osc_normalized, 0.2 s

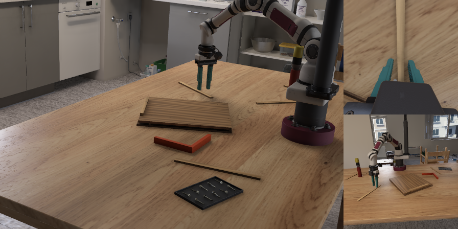R 485 -211 34, 1 -5 -100, -58 -82 4, 30. Camera -309 1556 567, 44 -84 -32, -87 -49 6

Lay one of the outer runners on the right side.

[-0.002, -0.002, -0.060, 0.060, 0.013, 0.099, 0.25]
